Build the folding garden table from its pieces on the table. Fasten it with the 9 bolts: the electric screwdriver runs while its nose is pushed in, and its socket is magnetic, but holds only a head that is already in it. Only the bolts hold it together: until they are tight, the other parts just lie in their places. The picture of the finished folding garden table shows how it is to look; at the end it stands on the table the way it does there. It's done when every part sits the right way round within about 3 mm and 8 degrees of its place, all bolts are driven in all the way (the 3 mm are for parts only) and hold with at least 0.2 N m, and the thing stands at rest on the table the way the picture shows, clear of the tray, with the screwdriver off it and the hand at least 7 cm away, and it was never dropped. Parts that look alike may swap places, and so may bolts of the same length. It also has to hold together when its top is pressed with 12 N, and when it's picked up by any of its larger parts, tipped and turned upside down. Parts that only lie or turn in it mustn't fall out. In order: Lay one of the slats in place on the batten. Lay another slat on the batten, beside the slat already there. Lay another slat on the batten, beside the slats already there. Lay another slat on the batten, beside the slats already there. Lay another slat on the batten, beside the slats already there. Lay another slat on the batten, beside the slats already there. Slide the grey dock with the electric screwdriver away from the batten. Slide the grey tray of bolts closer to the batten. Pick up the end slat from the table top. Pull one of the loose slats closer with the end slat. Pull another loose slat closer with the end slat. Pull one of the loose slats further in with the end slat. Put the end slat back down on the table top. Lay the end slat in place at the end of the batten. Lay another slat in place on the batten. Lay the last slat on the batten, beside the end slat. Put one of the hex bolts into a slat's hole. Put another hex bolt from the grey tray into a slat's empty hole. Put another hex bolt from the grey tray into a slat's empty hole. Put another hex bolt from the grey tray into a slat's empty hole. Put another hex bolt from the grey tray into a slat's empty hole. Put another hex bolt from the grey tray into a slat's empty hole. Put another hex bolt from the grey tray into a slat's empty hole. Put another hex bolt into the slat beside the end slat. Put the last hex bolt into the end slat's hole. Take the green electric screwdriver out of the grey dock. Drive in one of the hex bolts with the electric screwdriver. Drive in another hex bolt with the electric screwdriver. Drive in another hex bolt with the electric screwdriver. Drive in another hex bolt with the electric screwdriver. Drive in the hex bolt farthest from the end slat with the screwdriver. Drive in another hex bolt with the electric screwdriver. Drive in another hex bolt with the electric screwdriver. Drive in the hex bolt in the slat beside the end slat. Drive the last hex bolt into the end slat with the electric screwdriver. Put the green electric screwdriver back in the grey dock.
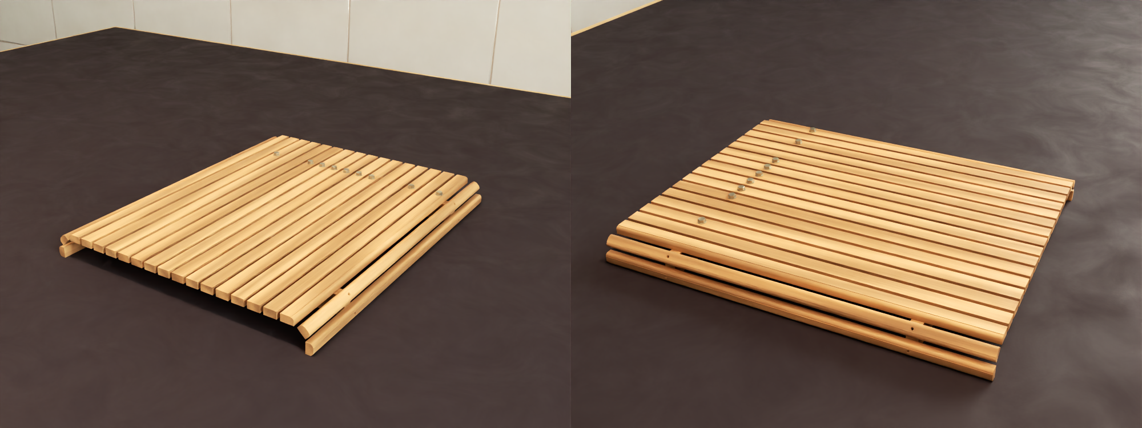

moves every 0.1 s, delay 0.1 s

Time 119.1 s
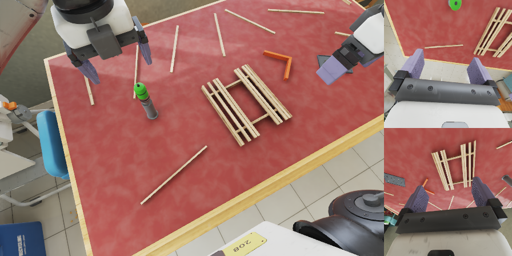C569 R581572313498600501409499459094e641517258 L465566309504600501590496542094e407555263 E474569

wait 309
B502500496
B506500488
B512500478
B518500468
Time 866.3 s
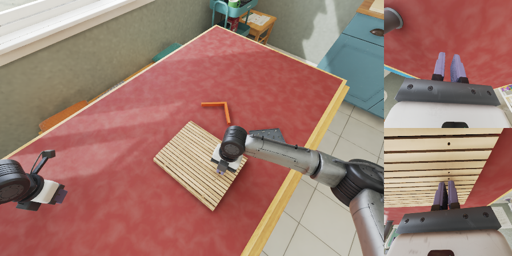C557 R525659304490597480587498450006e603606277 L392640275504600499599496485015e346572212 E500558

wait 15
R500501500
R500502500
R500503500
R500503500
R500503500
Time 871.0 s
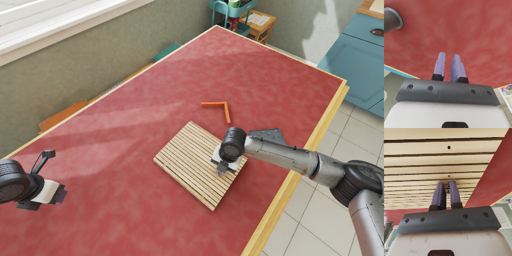C557 R525661304490597480587498450012e603607277 L392640275504600499599496485015e346572212 E500558

hold
hold
hold
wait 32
R500498500
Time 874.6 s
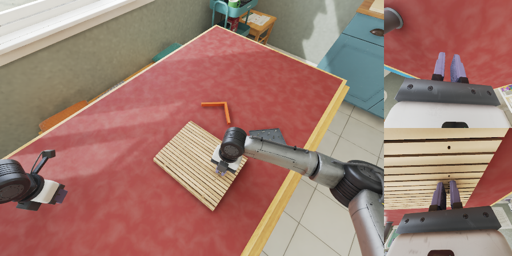C557 R525661304490597480587498450012e603607277 L392640275504600499599496485015e346572212 E500558

R500496500500500500503
R500491501
R501485501501500500500
R505480503504498500500
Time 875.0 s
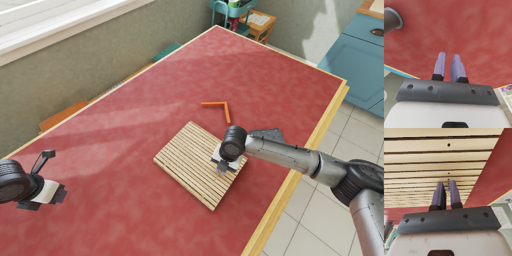C557 R525658304490597480587498450012e604606277 L392640275504600499599496485015e346572212 E500558

R511479506508496501503
R520483510515494501495 L500500500
R528488514522492500500
R536494518528489499500
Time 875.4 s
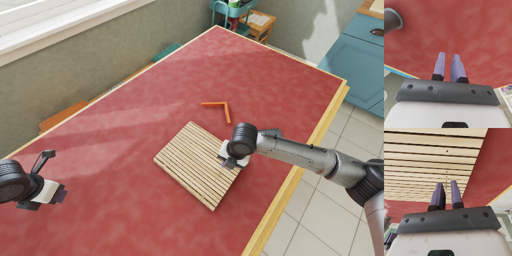C557 R532651307490599495590507456015e609601276 L392640275504600499599496485015e346572212 E500558

R542497522532487498505
R544501523533487496500
R543504522533488494500
R542509521533489492500
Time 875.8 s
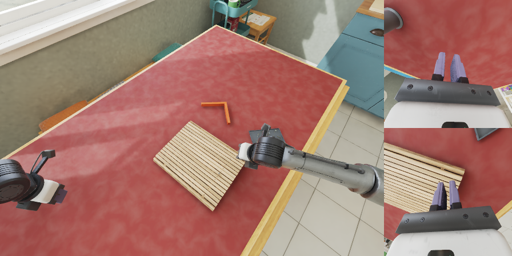C557 R549650316491592538596518479010e624597264 L392640275504600499599496485015e346572212 E500558

R541512520534490490500
R538515519532491490500
R534516517529493490500
R526514512522495492500
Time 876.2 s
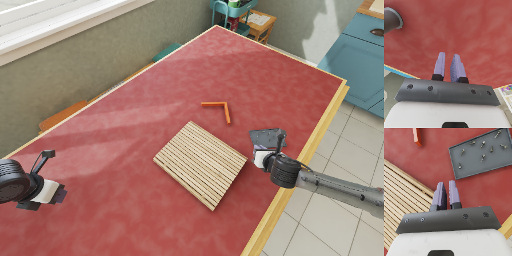C557 R565655325493566574600509500010e633599250 L392640275504600499599496485015e346572212 E500558

R516510507515497495500
R508505504508499497500
hold
R501501501500500500500
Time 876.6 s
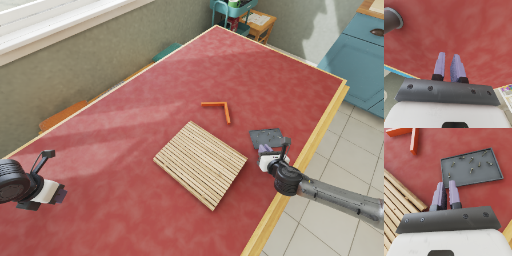C557 R571659327494551586600502506010e635603244 L392640275504600499599496485015e346572212 E500558

R500501500
hold
hold
R500500500
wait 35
R500501504
R500502508e497499507
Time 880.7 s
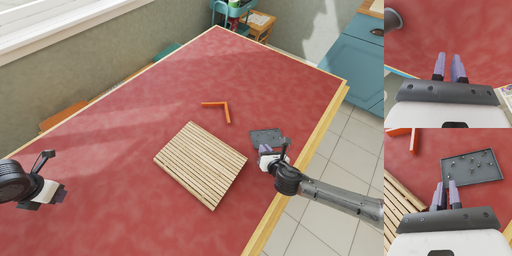C557 R571659327494552585600502506010e635603244 L392640275504600499599496485015e346572212 E500558

R499502516
R499503523500501500500
R499506525
R498508523
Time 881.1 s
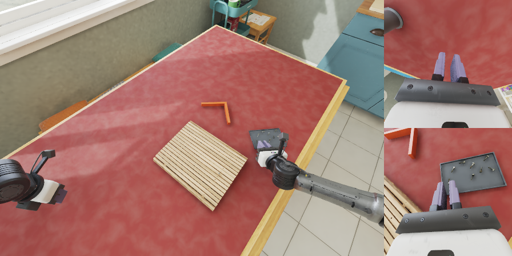C557 R571660333495552585600502505010e633603248 L392640275504600499599496485015e346572212 E500558

R499508515
R500508507
R501506502
R500504500
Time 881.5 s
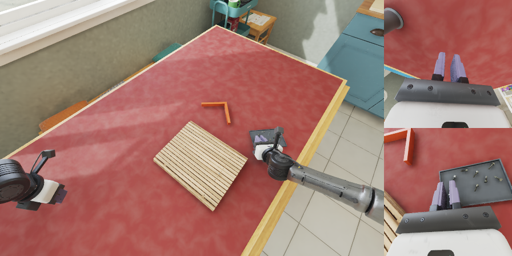C557 R571663340495552585600502505010e629606252 L392640275503600499599496485015e346572212 E500558

hold
hold
R500501500500501500490
hold
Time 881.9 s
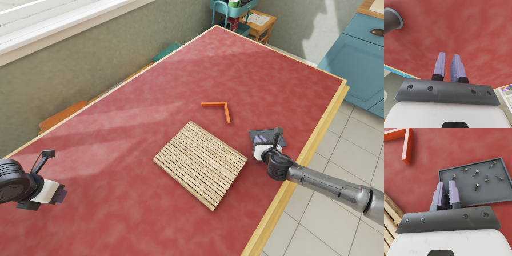C557 R571664340495552585600502505010e629606252 L392640275504600499599496485015e346572212 E500558

R500501500500500500500
hold
hold
hold
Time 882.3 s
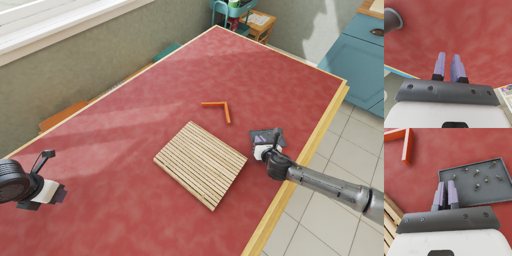C557 R571664341495552585600502504006e629606252 L392640275504600499599496485015e346572212 E500558

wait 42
R500500500
R500496500
R500491499
R497483498497501501500
R493478495493502503500
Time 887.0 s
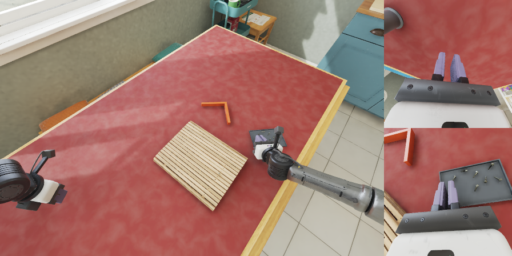C557 R571662340495552585600502504006e629605252 L392640275504600499599496485015e346572212 E500558

R485476490487503506500
R476478483480504508500
R466483475472507510500
R459488469466509511500
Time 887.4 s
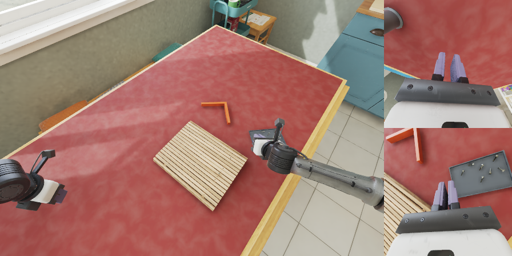C557 R563652335494569572599511497006e630598255 L392640275504600499599496485015e346572212 E500558

R455492467463511510500
R454496466462512508500
R454501465461513506500e467500534
R456505465463514505500
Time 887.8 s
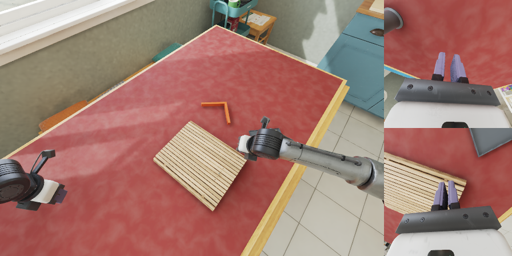C557 R545649321492595529595516473006e622595267 L392640275503600499599496485015e346572212 E500558

R461509469468513502500
R468514475473510501500
R478517482481507500500
R486517488488505500500
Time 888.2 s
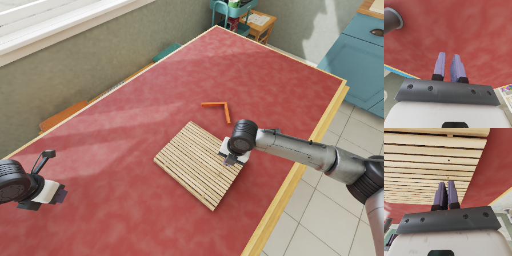C557 R530653309490599487588503453006e609599277 L392640275503600499599496485015e346572212 E500558

R493513494494503500500
R498509499
R500505501
hold
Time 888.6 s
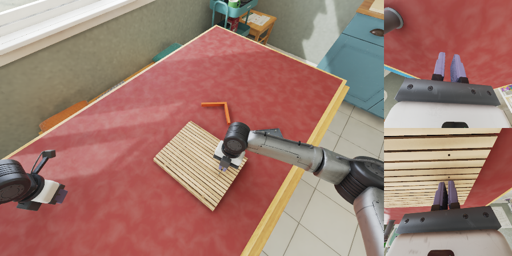C557 R528658307490597480587498450006e604603278 L392640275503600499599496485015e346572212 E500558

R500500500
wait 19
R500501500
hold
R500503500
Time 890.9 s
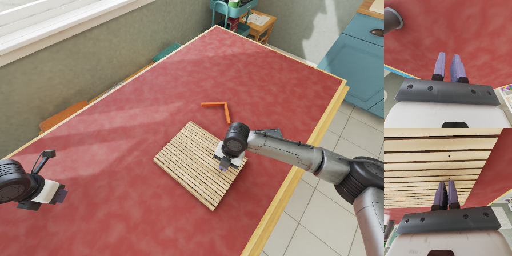C557 R528659307490597480587499450006e604603278 L392640275504600499599496485015e346572212 E500558

R500503500
R501503500
R501503500
R500503500
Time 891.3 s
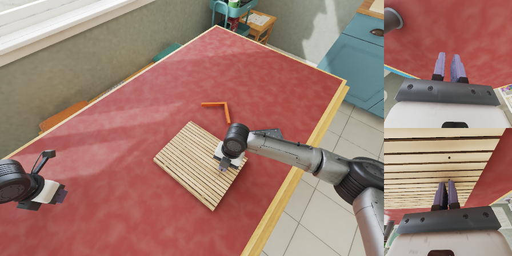C557 R528660307490597480587499450006e604604278 L392640275504600499599496485015e346572212 E500558

hold
hold
R500502499
hold
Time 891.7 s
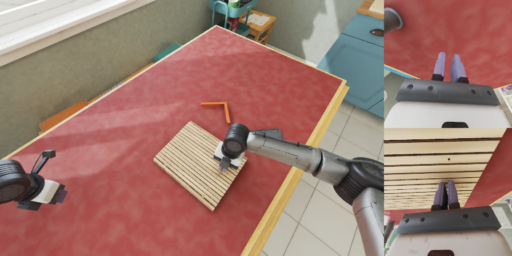C557 R528660307490597480587499450006e604604278 L392640275504600499599496485015e346572212 E500558

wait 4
R500501499
R500500499
R500499500
R500498500
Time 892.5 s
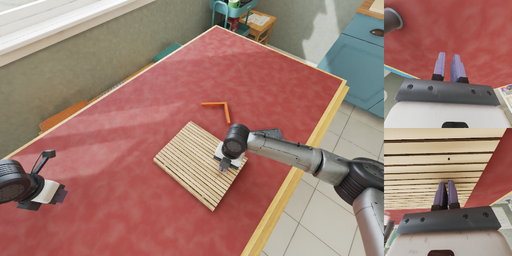C557 R528660307490597480587499450006e604604278 L392640275504600499599496485015e346572212 E500558

hold
hold
R499501500
R499503500
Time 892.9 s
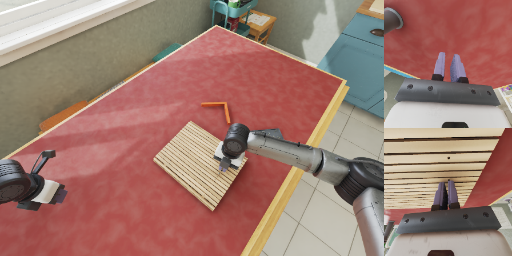C557 R528660307490597480587499450006e604604278 L392640275504600499599496485015e346572212 E500558

hold
R500502500
hold
hold
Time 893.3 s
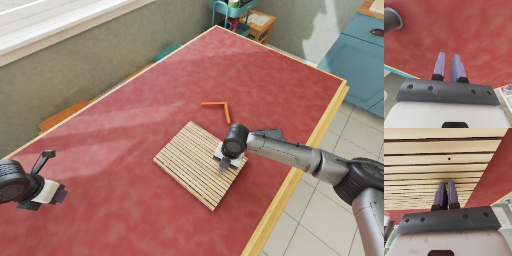C557 R528661307490597480587499450006e604604278 L392640275504600499599496485015e346572212 E500558

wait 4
R500500500500500500514
R500500500500500500506
hold
hold
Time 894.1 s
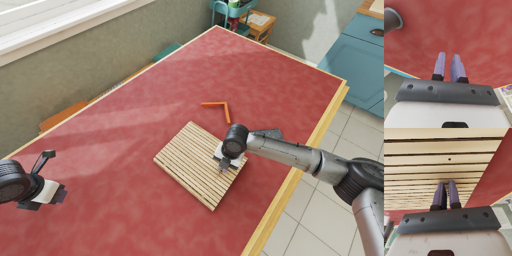C557 R528661307490597480587499450014e604604278 L392640275504600499599496485015e346572212 E500558

hold
hold
hold
hold
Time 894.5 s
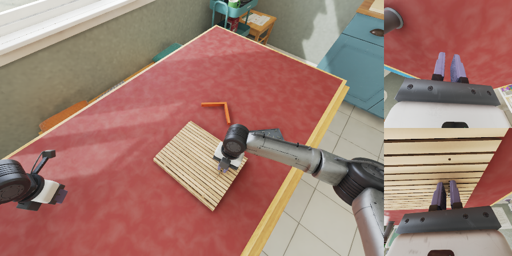C557 R528661307490597480587499450012e604604278 L392640275504600499599496485015e346572212 E500558

hold
hold
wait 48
R500498500
R500496500500500500503
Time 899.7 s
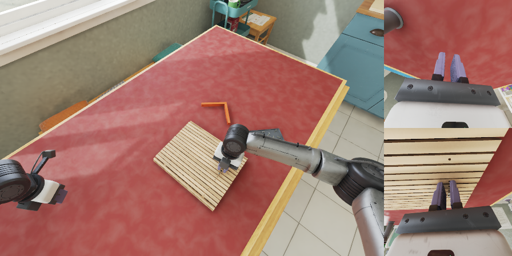C557 R528661307490597480587499450012e604604278 L392640275504600499599496485015e346572212 E500558

R501490500
R502484501501500499500
R508479504505499498500
R517479508510498497496
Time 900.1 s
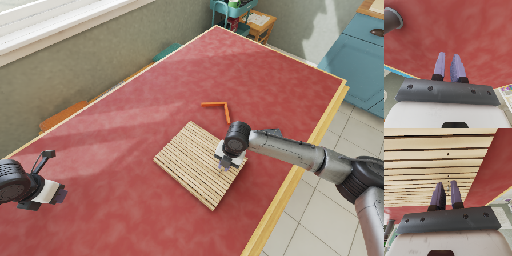C557 R528656308491598481587499450015e605602278 L392640275504600499599496485015e346572212 E500558

R532484515517497494500
R544489521523497492500e530481485
R551495524527496490505
R552498525528496489500
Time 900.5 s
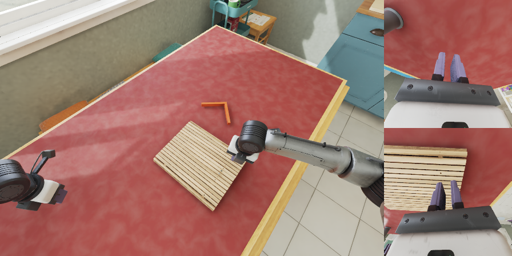C557 R543649314500600508589504454012e614595274 L392640275504600499599496485015e346572212 E500558

R553501525529496488500
R553504524530496488500
R553509524530496487500
R552514523529497486500
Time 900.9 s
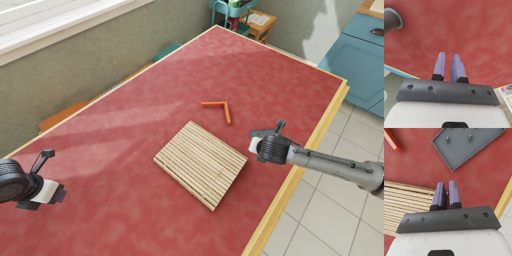C557 R565650325514586549592507462010e626592263 L392639275504600499599496485015e346572212 E500558

R548515520527498487500
R542515517524498488500
R532513513518498491500
R521510508512499494500
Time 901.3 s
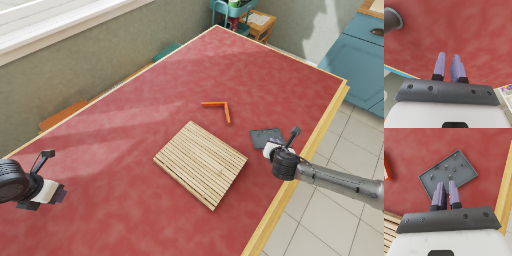C557 R584656333525559576594503467010e632596253 L392640275504600499599496485015e346572212 E500558

R511505504507500497500
hold
hold
hold
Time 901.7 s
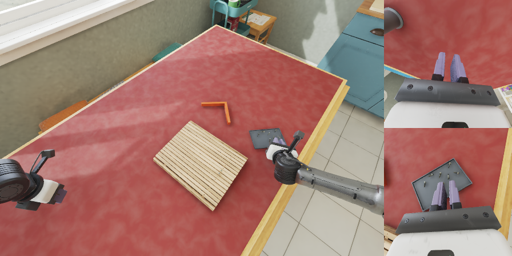C557 R588658334527552581595502468010e633598251 L392640275504600499599496485015e346572212 E500558

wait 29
R500501502
R502502506
R504503511500501500500
R506504518e493499510
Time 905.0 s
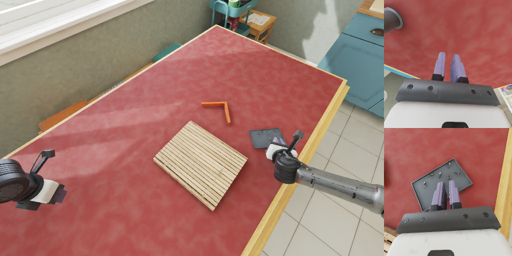C557 R588659335527552581595502468010e633598252 L392640275504600499599496485015e346572212 E500558

R507505522500502500500
R507507523
R505509518500502500500
R504508510
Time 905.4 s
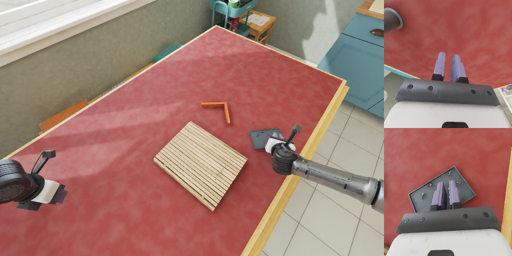C557 R591662344528552581594502466010e629600256 L392640275504600499599496485015e346572212 E500558

R502507504
R501505501
hold
hold
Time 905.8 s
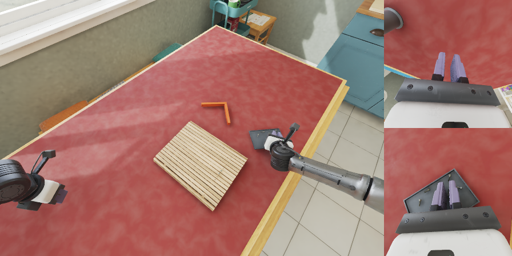C557 R592665347529552580594502465010e627601258 L392640275504600499599496485015e346572212 E500558

R500501500500500500490
hold
hold
hold
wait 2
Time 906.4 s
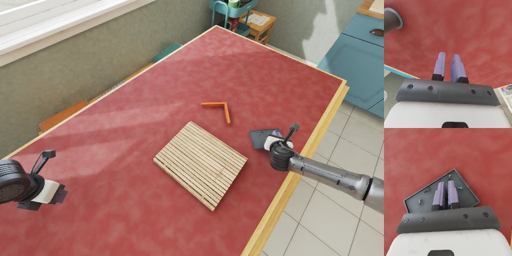C557 R592665347529551581594502465006e627601258 L392640275504600499599496485015e346572212 E500558

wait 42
R500500499
R500496499
R499490499
R496483498498500502500
R491479495495501504500
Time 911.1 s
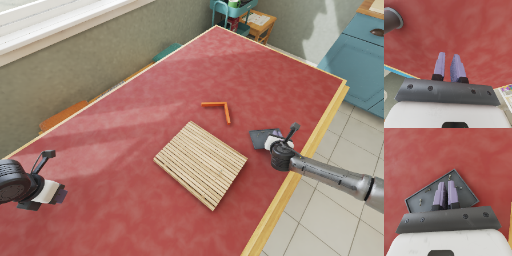C557 R591662346529552580594502465006e628599257 L392640275504600499599496485015e346572212 E500558

R483478490491502508500
R472479484487503512500
R461483477482505516500
R453487473478507519500
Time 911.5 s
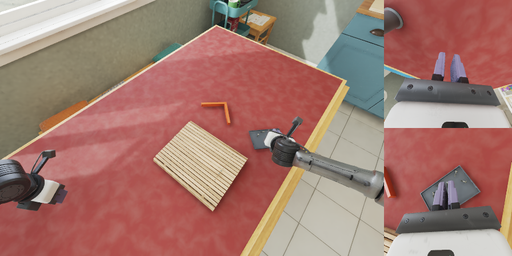C557 R584654342525564573592508462006e630595258 L392640275504600499599496485015e346572212 E500558

R448492470475508520500
R447496469474509519500e484496521
R447499469473509517500
R447501468473510516500
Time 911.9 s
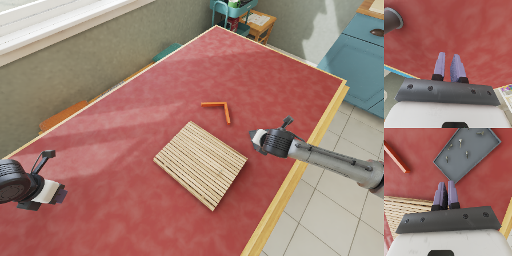C557 R564649330511589545584516448006e626593264 L392640275504600499599496485015e346572212 E500558

R447503467472511516500
R449506468473511514500
R456510472476509511500
R464514477480507509500
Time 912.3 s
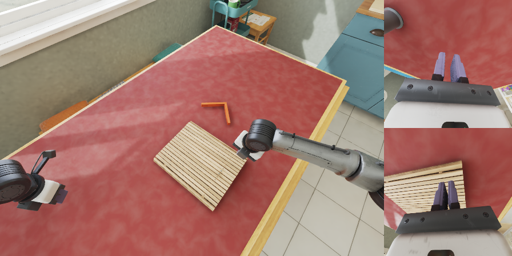C557 R543650317494600507572509431006e616596272 L392640275503600499599496485015e346572212 E500558

R474517483485506506500
R484517489491504504500
R493513496496502502500
R498509499
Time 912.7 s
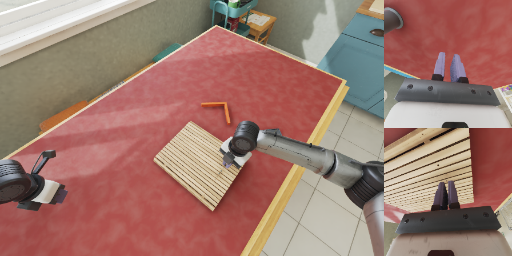C557 R531657310485598486565499424006e609603275 L392640275503600499599496485015e346572212 E500558

hold
hold
hold
hold
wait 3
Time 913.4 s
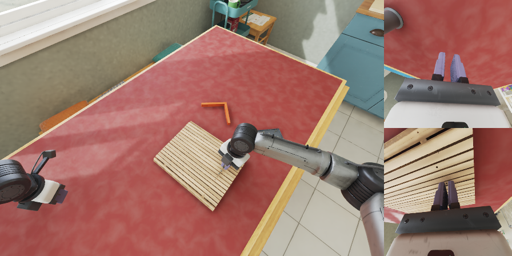C557 R531659309484598485564499424006e608604275 L392640275504600499599496485015e346572212 E500558

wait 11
R500501500
hold
R500502500
R500503500
R500504500
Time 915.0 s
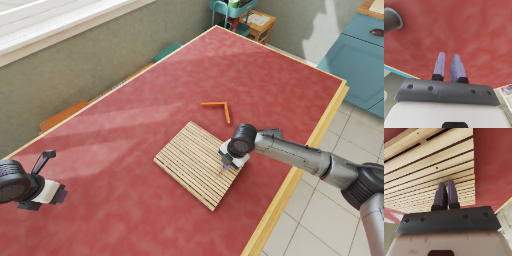C557 R531660309484598485564499424006e608605275 L392640275504600499599496485015e346572212 E500558

R500504500
R500503500
R500502500
hold
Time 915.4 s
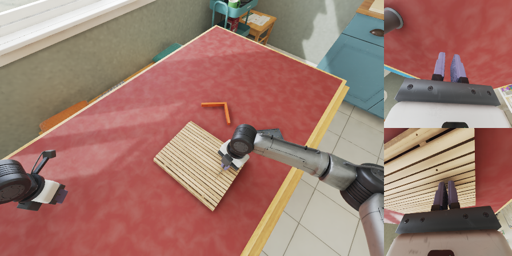C557 R531661309484597485565499424006e608605274 L392640275504600499599496485015e346572212 E500558

hold
hold
hold
hold
hold
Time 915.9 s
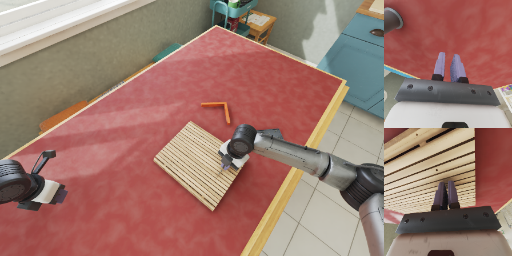C557 R531661309484597485565499424006e608605274 L392640275504600499599496485015e346572212 E500558

R500502500
R500503500
hold
hold
